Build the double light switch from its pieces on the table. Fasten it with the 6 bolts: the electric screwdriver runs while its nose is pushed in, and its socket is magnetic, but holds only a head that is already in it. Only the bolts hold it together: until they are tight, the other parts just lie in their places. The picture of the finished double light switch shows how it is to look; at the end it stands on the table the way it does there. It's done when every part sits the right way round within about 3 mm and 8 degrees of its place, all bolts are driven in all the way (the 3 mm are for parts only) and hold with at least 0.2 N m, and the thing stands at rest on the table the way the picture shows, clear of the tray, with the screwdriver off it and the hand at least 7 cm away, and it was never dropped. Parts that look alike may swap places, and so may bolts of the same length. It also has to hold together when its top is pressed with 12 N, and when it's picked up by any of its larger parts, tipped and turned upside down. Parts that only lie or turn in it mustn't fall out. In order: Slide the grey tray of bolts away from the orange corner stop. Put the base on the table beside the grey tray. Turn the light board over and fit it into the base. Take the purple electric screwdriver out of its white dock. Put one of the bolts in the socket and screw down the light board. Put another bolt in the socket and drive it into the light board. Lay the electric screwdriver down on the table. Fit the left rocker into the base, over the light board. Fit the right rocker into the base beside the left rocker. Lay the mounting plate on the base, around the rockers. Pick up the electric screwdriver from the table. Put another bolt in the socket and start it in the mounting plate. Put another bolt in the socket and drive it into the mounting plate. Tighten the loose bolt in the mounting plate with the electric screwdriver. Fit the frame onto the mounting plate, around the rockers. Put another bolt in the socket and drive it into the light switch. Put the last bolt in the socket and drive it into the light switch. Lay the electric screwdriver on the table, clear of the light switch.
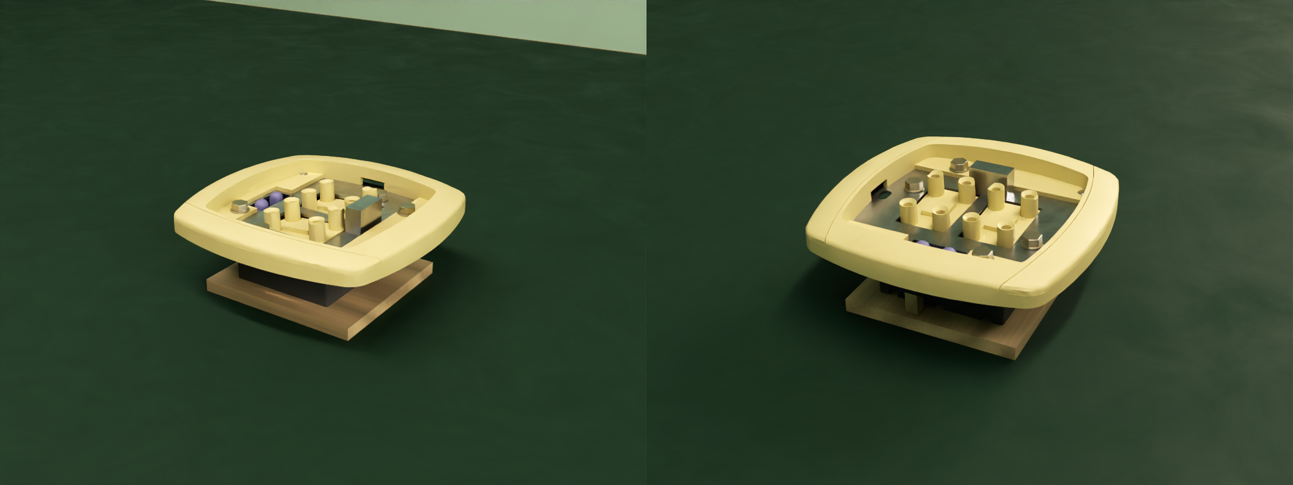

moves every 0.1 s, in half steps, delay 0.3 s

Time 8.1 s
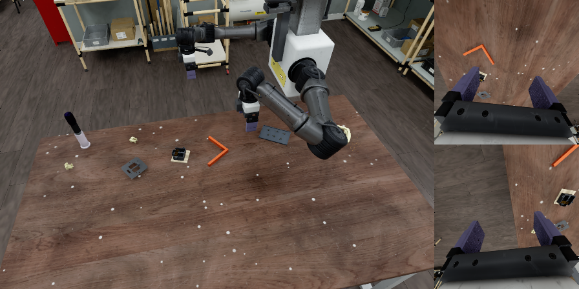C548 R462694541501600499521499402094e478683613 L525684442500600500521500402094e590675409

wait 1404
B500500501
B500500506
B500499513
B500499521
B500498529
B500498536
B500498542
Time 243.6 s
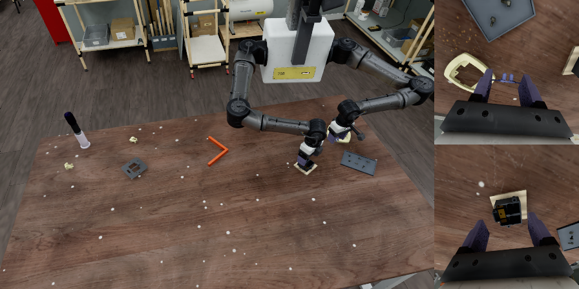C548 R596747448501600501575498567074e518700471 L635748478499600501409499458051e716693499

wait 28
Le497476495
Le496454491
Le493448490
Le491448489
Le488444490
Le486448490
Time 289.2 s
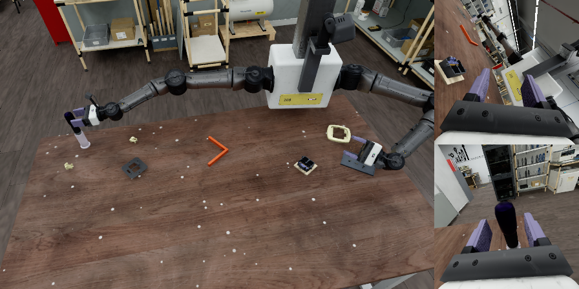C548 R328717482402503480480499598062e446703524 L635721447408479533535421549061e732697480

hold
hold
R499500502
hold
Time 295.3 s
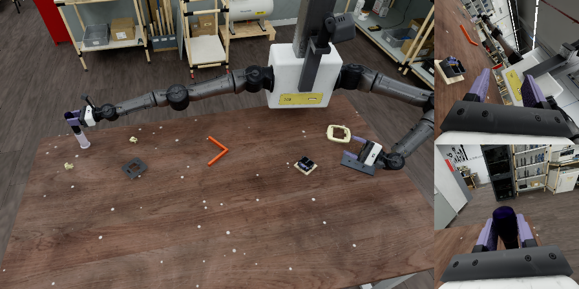C548 R325717482402503481481499598037e449709509 L635721447408479533535421549061e732697480

R499426504
R501420504
R506424500500500500500
R511434497501500498500
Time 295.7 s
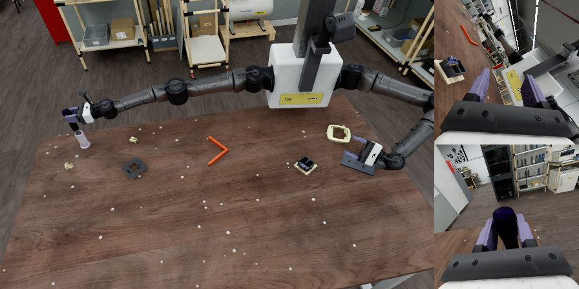C548 R325708481402504481481500598037e446702518 L635721447408479533535421549061e732697480

R526456491500502494500
R545480482497504489500
R564508475497506482500e498504564
R577528470496508478500
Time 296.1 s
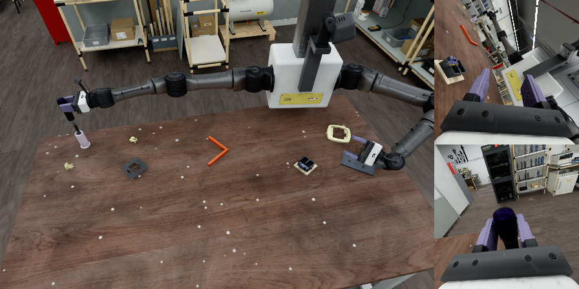C548 R328693481402506482482500598037e446698526 L635721447408479533535421549061e732697480

R585538466497510476500
R585538466497510474500
R583540466497510474500e501506517
R583540466497510474500
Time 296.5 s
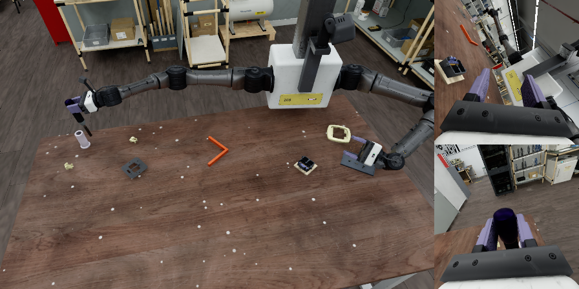C548 R343696475403519486487505599037e445698539 L635721447408479533535421549061e732698480

R585538466495510474500
R587538465495510474500
R587536465495510474500
R588532463497510474500
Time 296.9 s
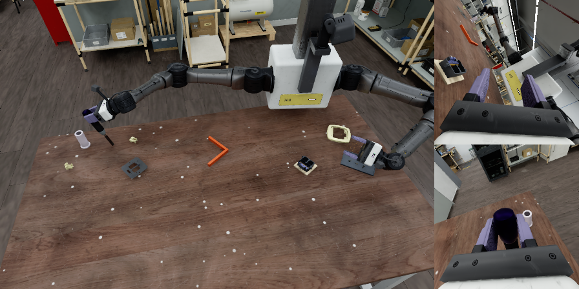C548 R361704468408538492496509599037e446699541 L635721447408479533535421549061e732698480

R588526463497510474500
R590526462496512472500
R590528462496512472500
R590530462495510474500
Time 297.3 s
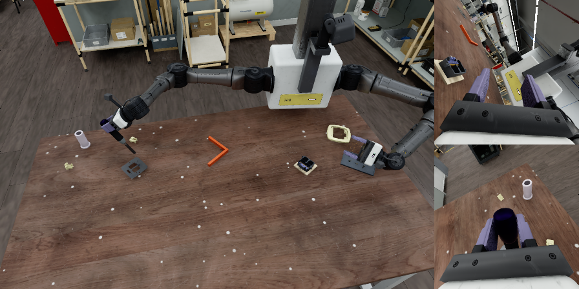C548 R381711461417555497504512599037e445699538 L635721447408479533535421549061e732698480

R590530464495510474500
R590530464498512472500
R590530464498512472500
R590532462495510474500
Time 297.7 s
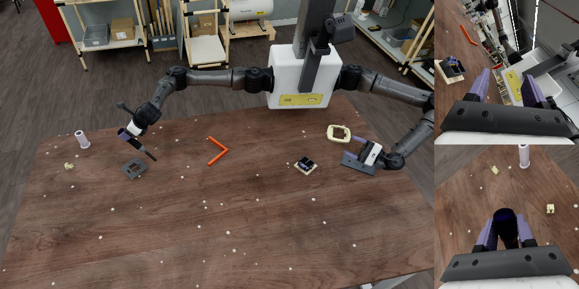C548 R400717453430571501514513598037e445699532 L635721447408479533535421549061e732698480

R590534464495510474500
R590536462496512472500e504496459
R590536462498512472500
R590536462497510474500
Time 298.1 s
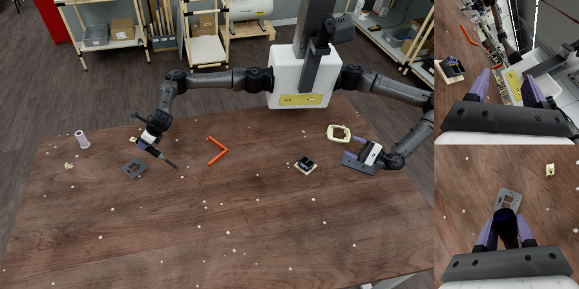C548 R420724445445584503524512596037e446700524 L635721447408479533535421549061e732698480

R590538462495510474500
R592538464495510474500e507500460
R589540466496510472500
R587542465495510474500
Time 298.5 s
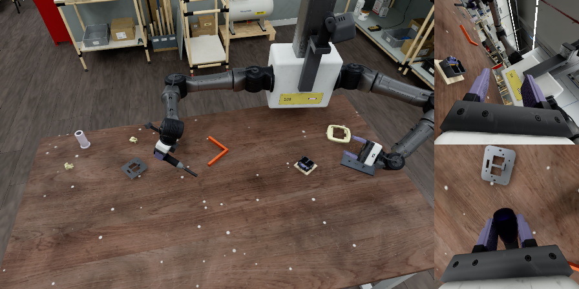C548 R440731437463593504533509594037e447700516 L635721447408479533535421549061e732697480

R583548464497510474500e509508461
R579550465497510476500 Le501506502
R569554470496508478500e509510469
R556558479497506482500 Le501504502
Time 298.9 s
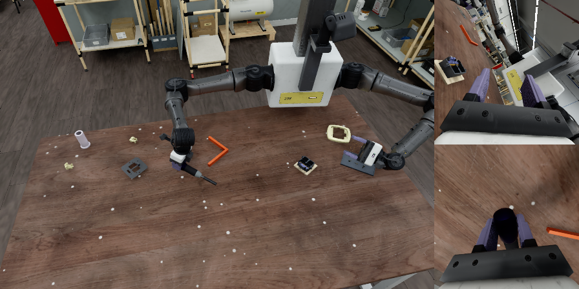C548 R461742429484599504541503591037e449701507 L635721447408479533535421549061e732696480

R538548484497506489500e505502483
R521546492500504492500
R508526494
R502522499
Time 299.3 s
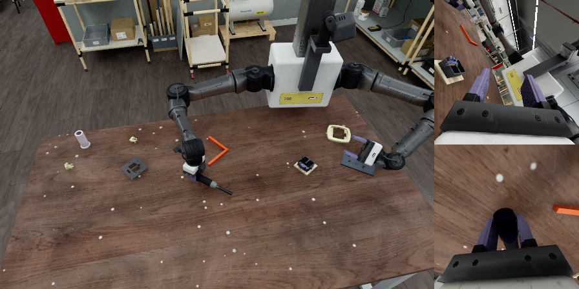C548 R473753424496600502545500589037e451704502 L635721447408479533535421549061e732697480

R500510500498500499500
hold
hold
R498504501502500501515
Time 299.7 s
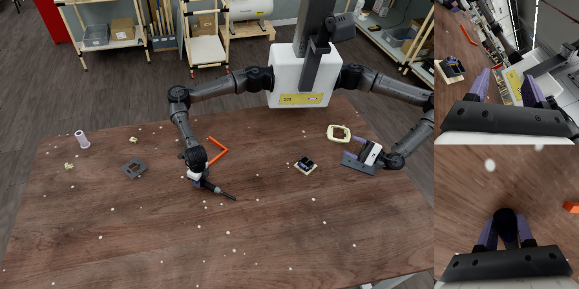C548 R475759423499600502546499589037e451705501 L635721447408479533535421549061e732697480

hold
hold
hold
R500500500
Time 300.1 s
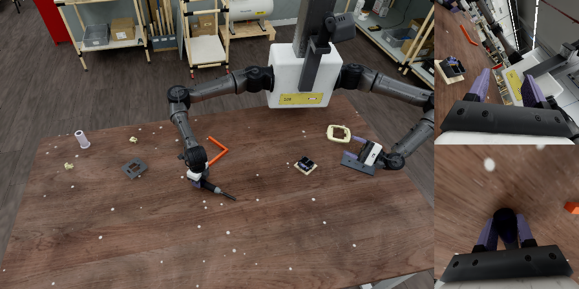C548 R475759423500600502546499589037e451705501 L635721447408479533535421549061e732697480

hold
hold
hold
hold
